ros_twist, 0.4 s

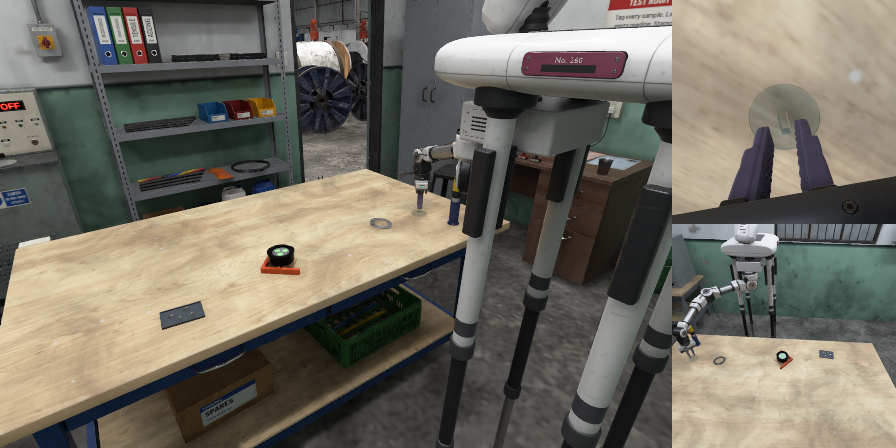R 782 -379 43, 0 0 -100, 74 -68 0, 20. Base. Camera -299 784 678, 75 -50 -42, -56 -83 -2

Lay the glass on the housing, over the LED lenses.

twist: {linear: {x: 0.001, y: 0.000, z: -0.051}, angular: {x: 0.00, y: 0.00, z: -0.02}}
gripper: {position: 0.020}
cmd_vel: {linear: {x: 0.000, y: 0.000}, angular: {z: 0.000}}
